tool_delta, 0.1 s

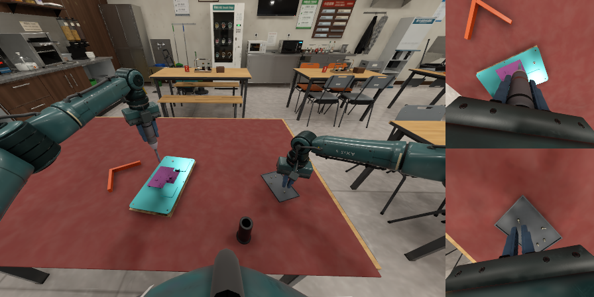R 258 482 384, 0 100 1, -97 0 25, 8. L -287 323 496, 1 100 0, 73 0 68, 36. Base. Camera 526, 0 61 79, 100 0 0

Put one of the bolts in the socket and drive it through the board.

R500500500500500500501 L500500500500500500464 B500500500
